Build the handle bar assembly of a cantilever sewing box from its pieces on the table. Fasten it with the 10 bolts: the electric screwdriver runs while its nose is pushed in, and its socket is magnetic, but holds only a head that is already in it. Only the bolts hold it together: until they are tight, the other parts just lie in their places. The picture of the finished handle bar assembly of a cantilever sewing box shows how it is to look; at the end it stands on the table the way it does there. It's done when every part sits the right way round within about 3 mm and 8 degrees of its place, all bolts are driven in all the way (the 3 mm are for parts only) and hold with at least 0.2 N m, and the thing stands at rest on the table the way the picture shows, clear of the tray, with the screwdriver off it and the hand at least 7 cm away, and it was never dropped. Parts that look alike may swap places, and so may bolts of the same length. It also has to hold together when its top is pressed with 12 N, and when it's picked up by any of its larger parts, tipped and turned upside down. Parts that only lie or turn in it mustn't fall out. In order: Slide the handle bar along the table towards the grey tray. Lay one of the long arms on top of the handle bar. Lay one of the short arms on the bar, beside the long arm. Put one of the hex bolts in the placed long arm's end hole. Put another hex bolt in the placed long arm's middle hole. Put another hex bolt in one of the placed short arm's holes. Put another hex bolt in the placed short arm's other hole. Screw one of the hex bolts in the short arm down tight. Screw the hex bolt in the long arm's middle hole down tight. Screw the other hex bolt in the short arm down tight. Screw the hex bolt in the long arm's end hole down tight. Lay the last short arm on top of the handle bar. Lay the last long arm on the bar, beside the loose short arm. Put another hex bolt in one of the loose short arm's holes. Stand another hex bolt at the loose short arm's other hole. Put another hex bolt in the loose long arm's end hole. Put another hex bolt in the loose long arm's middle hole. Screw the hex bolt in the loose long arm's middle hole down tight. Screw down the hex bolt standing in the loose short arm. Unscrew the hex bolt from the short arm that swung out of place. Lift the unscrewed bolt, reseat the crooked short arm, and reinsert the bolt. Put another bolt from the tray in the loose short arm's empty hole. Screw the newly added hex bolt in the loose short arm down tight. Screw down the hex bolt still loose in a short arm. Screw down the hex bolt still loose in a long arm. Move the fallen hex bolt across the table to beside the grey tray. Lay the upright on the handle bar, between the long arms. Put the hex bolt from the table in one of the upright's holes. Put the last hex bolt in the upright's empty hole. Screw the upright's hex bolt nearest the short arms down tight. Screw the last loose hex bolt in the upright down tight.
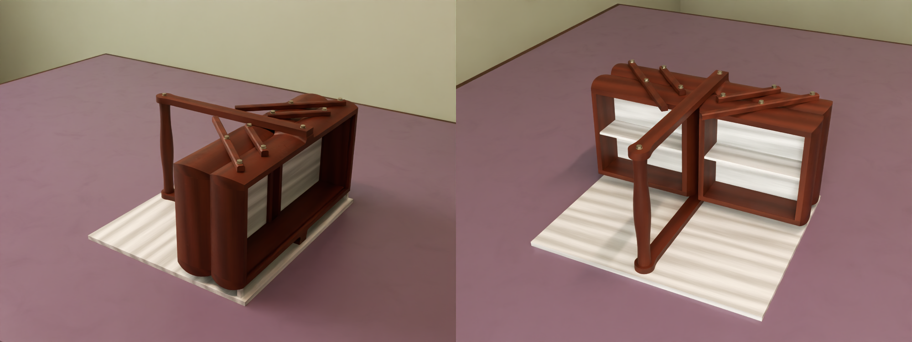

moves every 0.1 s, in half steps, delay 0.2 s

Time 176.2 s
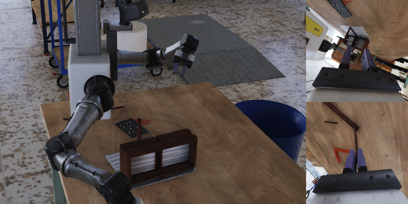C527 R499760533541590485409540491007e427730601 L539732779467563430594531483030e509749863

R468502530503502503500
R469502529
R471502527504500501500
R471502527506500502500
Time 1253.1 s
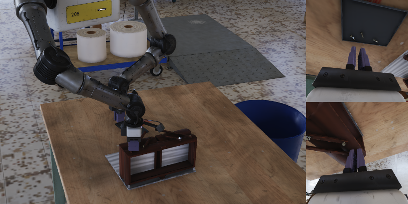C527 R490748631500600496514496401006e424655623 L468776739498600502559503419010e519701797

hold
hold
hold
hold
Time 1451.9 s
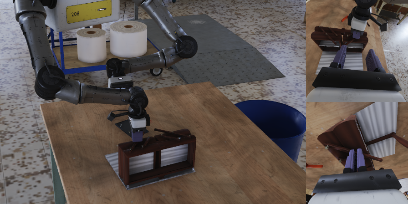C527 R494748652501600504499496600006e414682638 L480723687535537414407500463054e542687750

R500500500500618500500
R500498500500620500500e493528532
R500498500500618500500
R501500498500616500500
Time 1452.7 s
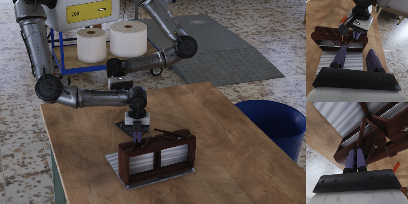C527 R495748649504600499595496470006e412696654 L480723688535537414407500463054e542687750

R500498500500618500500e505524549
R500498500500600500515
R500500500498518499504
R500500500498432499500
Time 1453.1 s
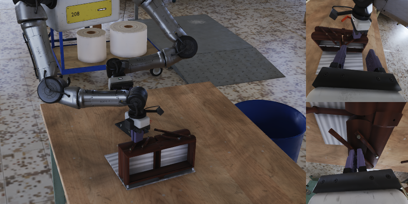C527 R493748648502600497548496412006e413701665 L480722688535537414407500463054e542687750

R500500500500390500500e495476445
R500500500500380500500
R498500499500380500500
R500500500502382501500
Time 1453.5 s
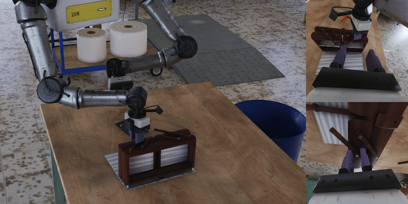C527 R494748648504600497583495445011e412697656 L480723687535537414407500463054e542687750

R500500500502384501500e506466454
R501500498500382500500
R498500499500382500500
R499500502500382500500
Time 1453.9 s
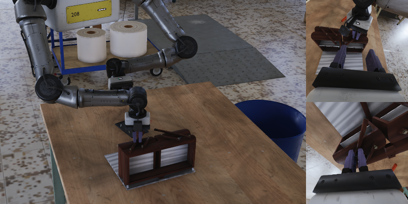C527 R495748650504600501595496530010e413690647 L480722687535537414407500463054e542687750

R500500500500382500500
R501498498500382500500e511464467
R500500500502382501500
R500500500502384501500
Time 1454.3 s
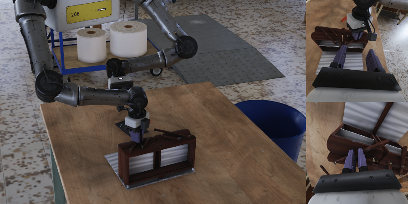C527 R495748651502600503537496593010e414683639 L480723687535537414407500463054e542687750

R500500500500384500500
R500498500500382500500
R500498500500382500500e517466478
R502500501500382500500
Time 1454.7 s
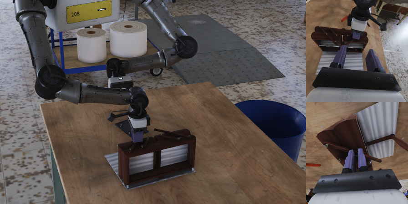C527 R493748652498600503442496581010e417677635 L480723687535537414407500463054e542687750

R502500501500382500500
R502500501502382501500
R500500500500382500500
R500500497500382500500
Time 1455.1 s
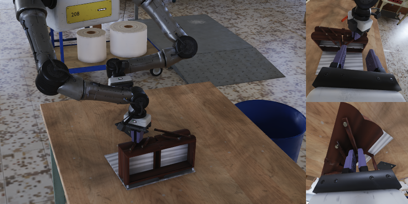C527 R492748651496600501400496507010e420670631 L480723687535537414407500463054e542687750

R498500499500382500500e518468486
R500498500500382500500
R502498501500382500500
R502498501500382500490
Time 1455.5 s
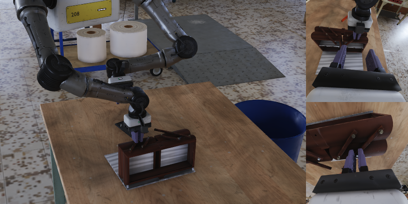C527 R492749650497600498424496435010e424664628 L480723687535537414407500463054e542688750

R500500500500382500500
R500498500500392500500
R498500499500432500500
R500500503502476501500
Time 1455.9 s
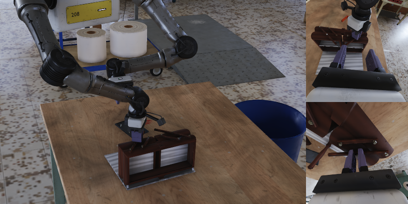C527 R493748648501600495511495401007e427659627 L480722687535537414407500463054e542688750

hold
R500500503500500500500
hold
hold
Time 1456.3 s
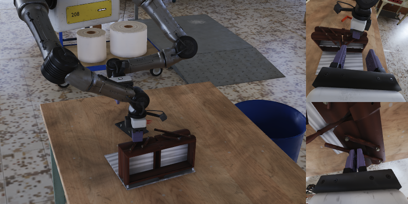C527 R493748648501600496522496403006e427659627 L480722687535537414407500463054e542688750

hold
hold
hold
hold
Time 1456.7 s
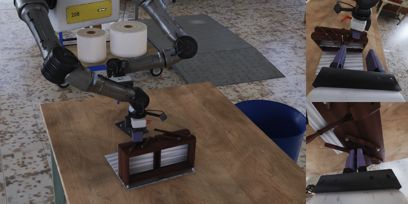C527 R493748648501600495522495403006e427659627 L480722687535537414407500463054e542688750

hold
R502500501502518501500
R502500501500564500500e494506500
R500500503501602498500
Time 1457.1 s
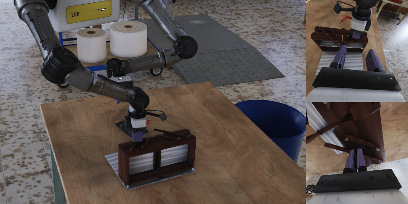C527 R493748648500600496517496402006e427659627 L480722687535537414407500463054e542688750

R500500503501616498500
R500500503500618500500
R500500503500618500500
R500500503501618498500e485522508
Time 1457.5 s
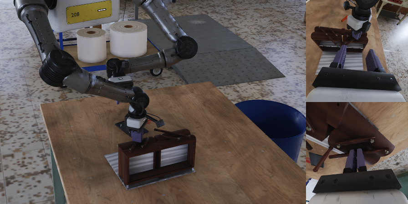C527 R492748649497600496441495419006e424664628 L480722687535537414407500463054e543688749

R500500503501618498500
R502500504501618498500
R502500504501618498500
R502500504503618500500
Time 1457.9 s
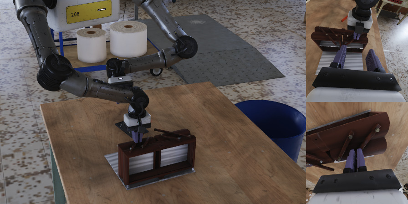C527 R492748650496600499401496483006e421669630 L480722687535537414407500463054e542687750

R502500504503618500500
R503500503501618498500e487526515
R503500503501618498500
R503500503501618498500
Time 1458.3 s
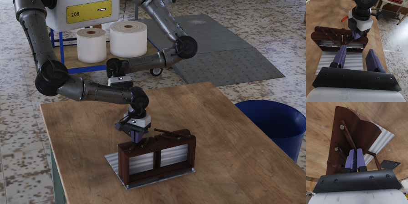C527 R493748652497600503424496565006e417675633 L480723687535537414407500463054e542687750

R503500503500618500500
R503500503500618500500
R503500503500618497500e489530525
R504500501500618497500
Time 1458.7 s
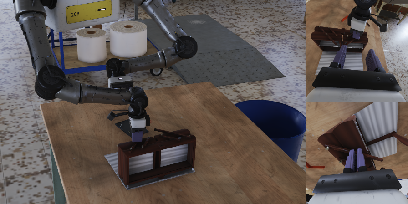C527 R494748652500600504513496599006e415682639 L480723687535537414407500463054e542687750

R503500500501620498500
R503500500501618498500
R503500500498618499500e494530534
R503500500498618499500
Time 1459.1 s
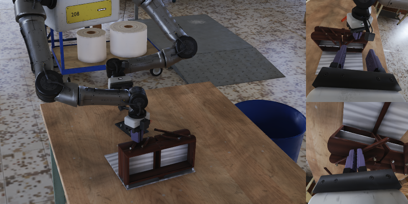C527 R495748650504600502585496553006e413689645 L480723687535537414407500463054e542687750

R501500498498618499500
R501500498500618500500
R501500498500618500500e500526543
R501500498498616499500
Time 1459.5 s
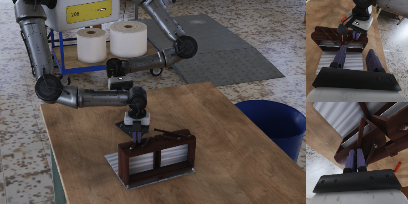C527 R495748649504600499598496479006e412696654 L480723687535537414407500463054e542687750

R500498500498616499500
R500498500500580500514
R500498500500490500504
R500498500499416502500e496478456
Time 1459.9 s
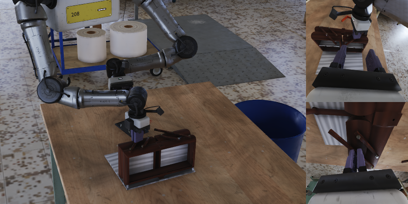C527 R493748648502600497545496411006e413701664 L480723688535537414407500463054e542687750

R500500500499386502500
R500502497500382500500
R500500500502382501500
R500500500502382501500e503468452
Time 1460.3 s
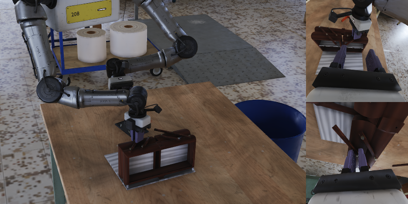C527 R495748649504600498593495464010e412696655 L480723687535537414407500463054e542687750

R500500500501382498500
R498500499500384500500
R500498500502382501500
R501498498502382501500e510464464
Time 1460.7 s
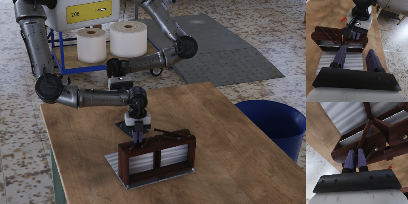C527 R495748650505600501592495540010e413689645 L480722687535537414407500463054e542687750

R500500500500384500500
R500500500500384500500
R500500500500384500500
R500500497500382500500e514464472
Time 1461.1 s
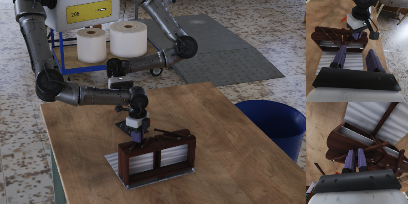C527 R495748651502600504528496596010e415682639 L480722687535537414407500463054e542687750

R498500499500382500500
R500498500500382500500
R500500503502384501500
R500500500502384501500
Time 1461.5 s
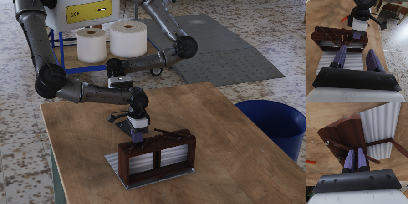C527 R493748652499600503443496582010e417675633 L480722687535537414407500463054e542687750

R501500498500382500500
R500500500500384500500e516468485
R500500500500384500500
R500500500500382500500
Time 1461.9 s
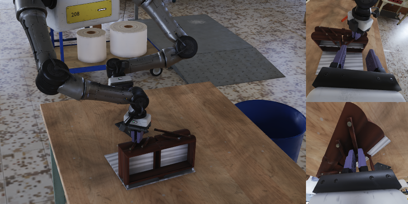C527 R492749651496600501400496498010e421669630 L480723687535537414407500463054e542687750

R500500500500382500500
R500500500500384500500
R500500500500384500500e518472492
R502498501500382500490
